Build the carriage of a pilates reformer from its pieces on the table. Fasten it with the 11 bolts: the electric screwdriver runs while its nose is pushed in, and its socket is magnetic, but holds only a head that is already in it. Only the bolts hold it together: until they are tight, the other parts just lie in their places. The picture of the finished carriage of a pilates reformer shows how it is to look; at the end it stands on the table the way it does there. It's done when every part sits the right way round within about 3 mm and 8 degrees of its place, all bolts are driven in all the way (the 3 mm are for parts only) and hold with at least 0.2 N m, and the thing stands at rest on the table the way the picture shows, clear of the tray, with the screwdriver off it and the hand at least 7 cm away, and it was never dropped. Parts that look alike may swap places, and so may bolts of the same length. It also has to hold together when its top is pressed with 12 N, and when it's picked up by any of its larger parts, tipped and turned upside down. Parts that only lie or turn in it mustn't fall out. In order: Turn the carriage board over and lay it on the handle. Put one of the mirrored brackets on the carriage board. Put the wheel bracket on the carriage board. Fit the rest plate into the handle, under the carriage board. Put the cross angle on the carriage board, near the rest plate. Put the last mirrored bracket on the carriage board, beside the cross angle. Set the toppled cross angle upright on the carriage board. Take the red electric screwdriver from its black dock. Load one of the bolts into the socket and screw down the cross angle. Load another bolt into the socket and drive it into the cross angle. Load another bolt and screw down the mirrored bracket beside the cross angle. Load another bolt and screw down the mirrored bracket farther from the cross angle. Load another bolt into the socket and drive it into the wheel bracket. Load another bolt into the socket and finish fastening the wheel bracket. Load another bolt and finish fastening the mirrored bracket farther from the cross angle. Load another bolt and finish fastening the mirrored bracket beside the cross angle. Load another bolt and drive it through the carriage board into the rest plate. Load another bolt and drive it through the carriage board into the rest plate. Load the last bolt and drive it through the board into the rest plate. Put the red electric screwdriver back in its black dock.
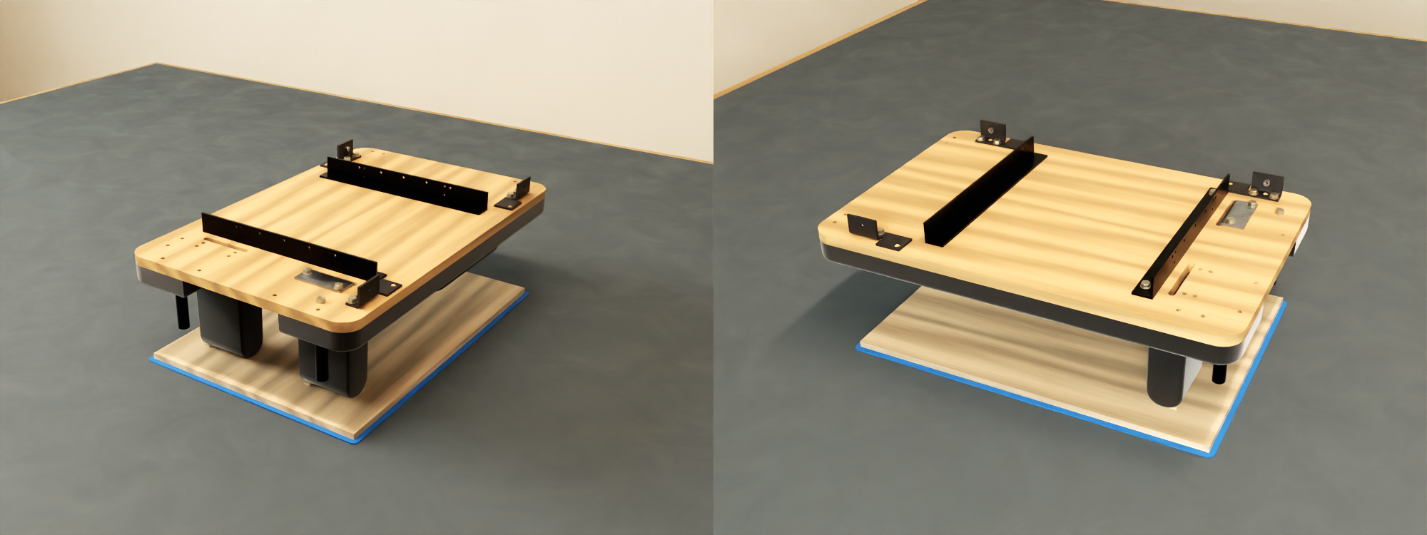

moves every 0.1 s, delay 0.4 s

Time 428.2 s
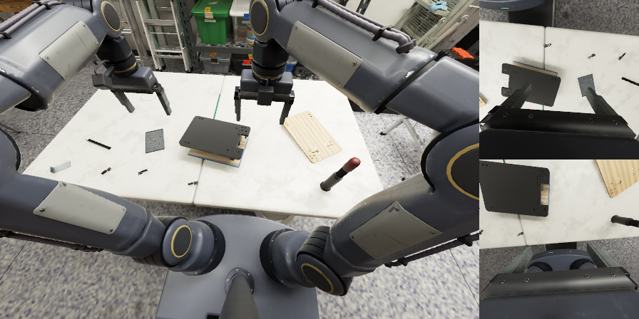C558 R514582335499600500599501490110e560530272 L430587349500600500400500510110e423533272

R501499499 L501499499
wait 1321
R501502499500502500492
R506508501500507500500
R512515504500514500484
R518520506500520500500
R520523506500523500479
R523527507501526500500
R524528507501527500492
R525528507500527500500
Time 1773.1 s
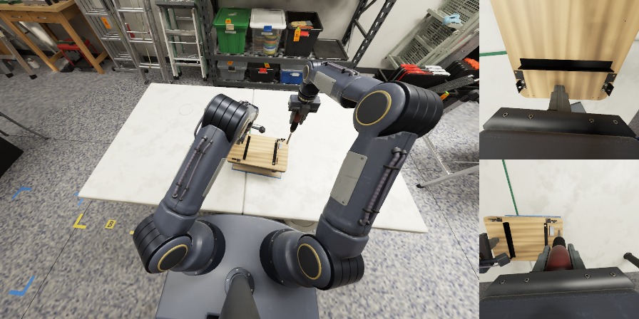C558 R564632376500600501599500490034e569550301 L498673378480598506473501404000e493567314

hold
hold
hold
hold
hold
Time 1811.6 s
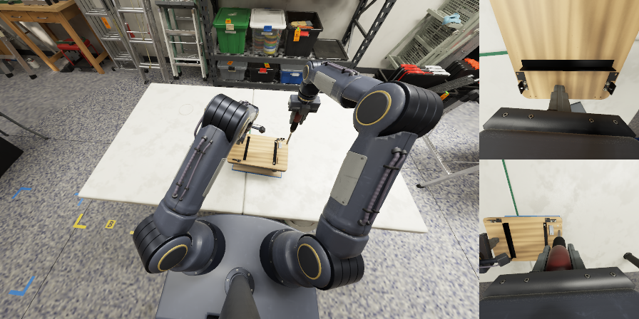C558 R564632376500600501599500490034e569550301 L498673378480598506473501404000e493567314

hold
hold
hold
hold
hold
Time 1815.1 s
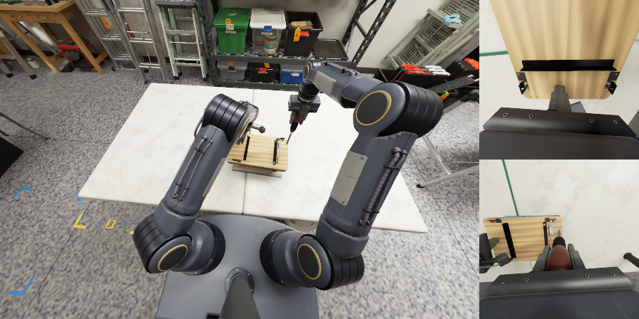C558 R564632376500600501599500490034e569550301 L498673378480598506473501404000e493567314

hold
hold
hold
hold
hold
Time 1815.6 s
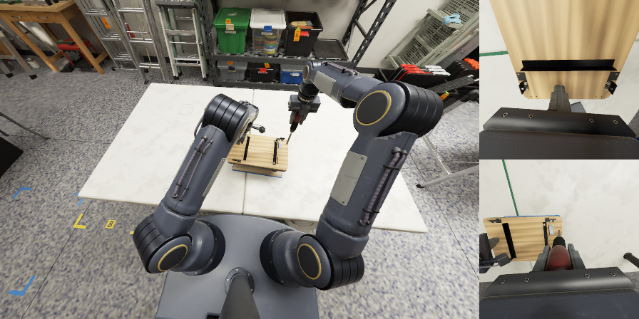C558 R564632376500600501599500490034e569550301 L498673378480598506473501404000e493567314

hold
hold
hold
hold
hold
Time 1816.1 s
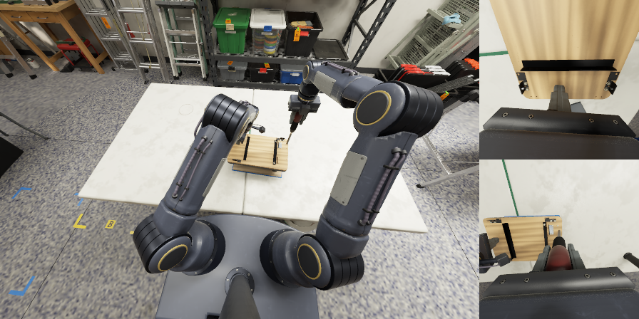C558 R564632376500600501599500490034e569550301 L498673378480598506473501404000e493567314

hold
R499497501
R499496503
R498496506
R498495508501500500500
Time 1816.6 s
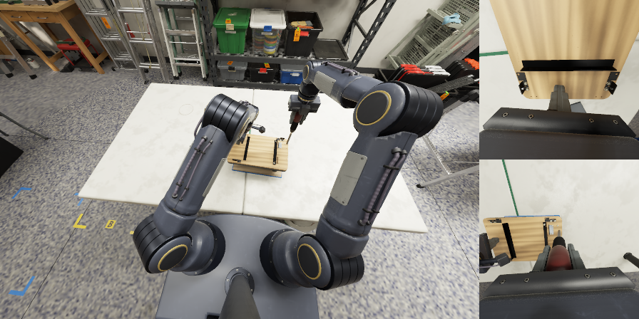C558 R564632376500600501599500490034e569550301 L498673378480598506473501404000e493567314

R497495508
R497496508
R498497505
hold
hold
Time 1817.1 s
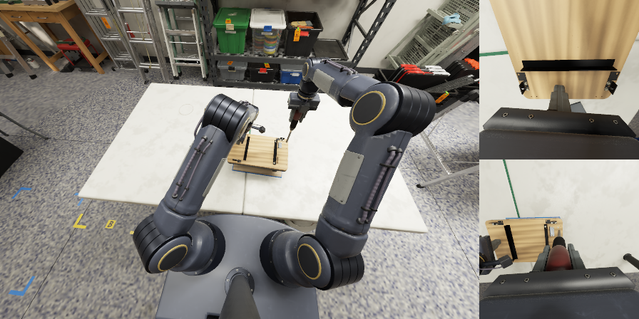C558 R563631379500600501599500490034e568551303 L498673378480598506473501404000e493567315

hold
R499498499
hold
hold
hold
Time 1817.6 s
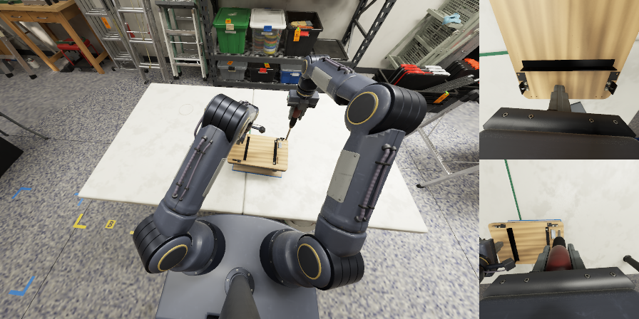C558 R563631381500600501599500490034e567552304 L498673378480598506473501404000e493567314

hold
hold
hold
hold
hold
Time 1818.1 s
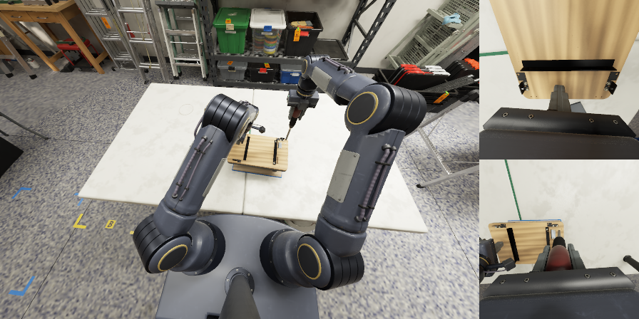C558 R563631381500600501599500490034e567553304 L498673378480598506473501404000e493567314

hold
hold
hold
hold
hold
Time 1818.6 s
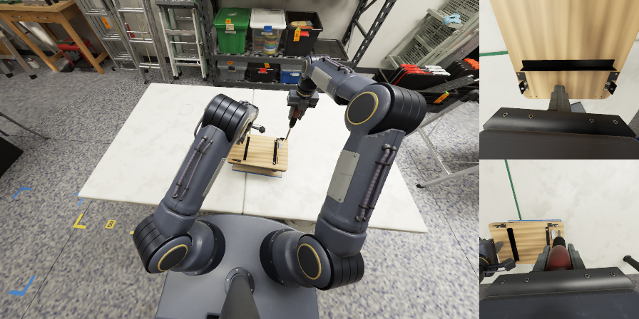C558 R563631381500600501599500490034e567553304 L498673378480598506473501404000e493567314

hold
hold
hold
hold
hold
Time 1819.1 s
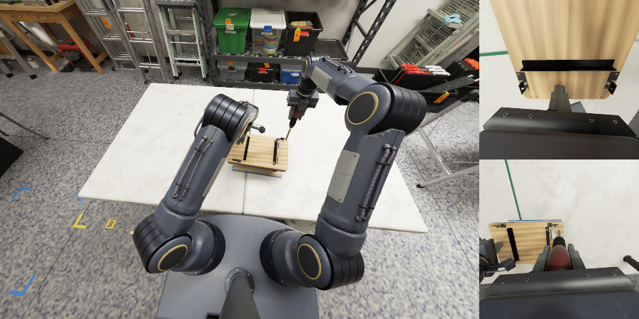C558 R563631381500600501599500490034e567553304 L498673378480598506473501404000e493567314

hold
hold
hold
hold
hold
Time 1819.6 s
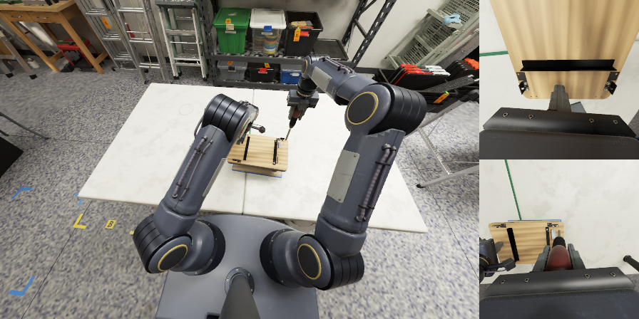C558 R563631381500600501599500490034e567553304 L498673378480598506473501404000e493567314

hold
hold
hold
hold
hold
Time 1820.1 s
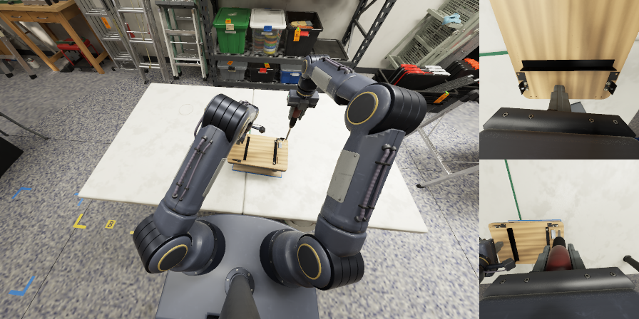C558 R563631381500600501599500490034e567553304 L498673378480598506473501404000e493567314

hold
hold
hold
hold
hold
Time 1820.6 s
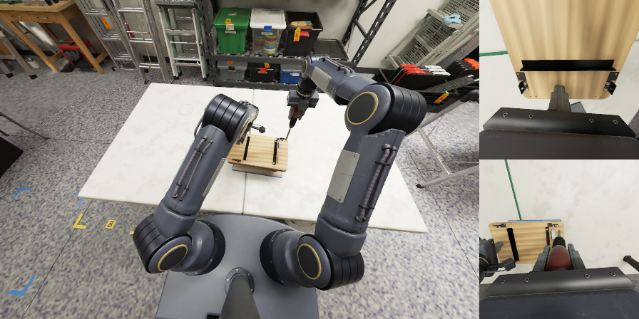C558 R563631381500600501599500490034e567553304 L498673378480598506473501404000e493567314

hold
hold
hold
hold
hold
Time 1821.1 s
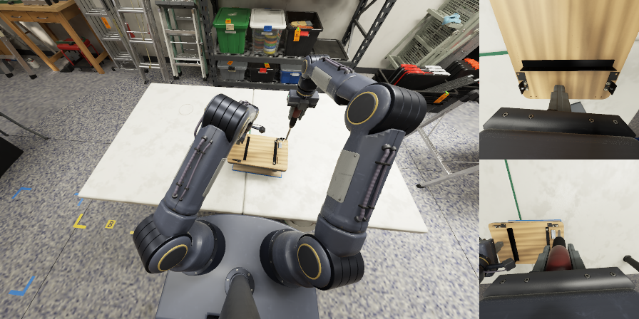C558 R563631381500600501599500490034e567553304 L498673378480598506473501404000e493567314

hold
hold
hold
hold
hold
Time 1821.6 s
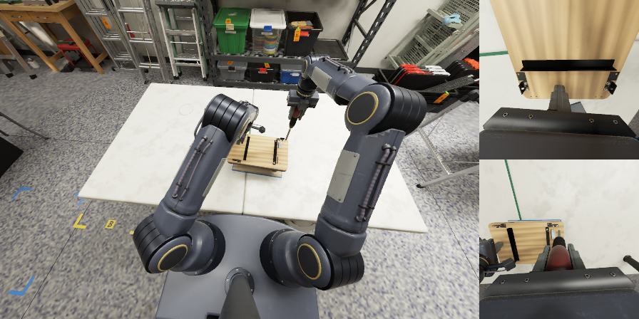C558 R563631381500600501599500490034e567553304 L498673378480598506473501404000e493567314

hold
hold
hold
hold
hold
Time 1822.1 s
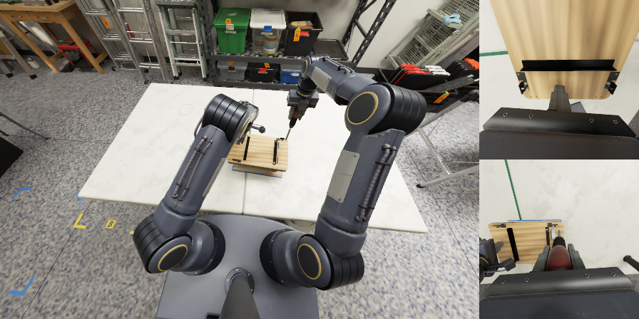C558 R563631381500600501599500490034e567553304 L498673378480598506473501404000e493567314

hold
hold
hold
hold
hold
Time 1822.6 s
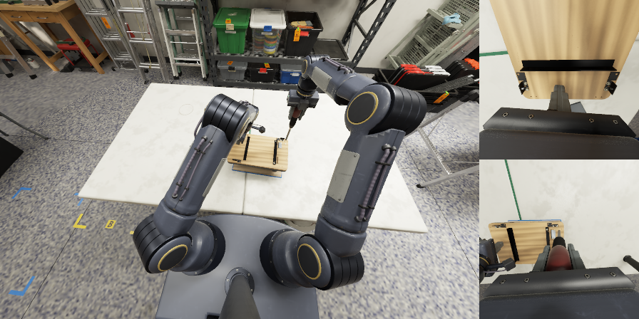C558 R563631381500600501599500490034e567553304 L498673378480598506473501404000e493567314

hold
hold
hold
hold
hold
